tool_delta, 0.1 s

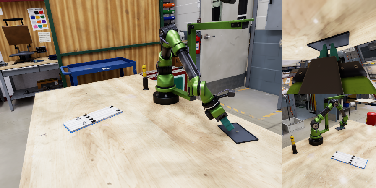R 345 437 738, 58 82 -4, 7 0 100, 13. Camera 473, -3 33 94, 100 8 0

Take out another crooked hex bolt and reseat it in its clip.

R500496502494500492500
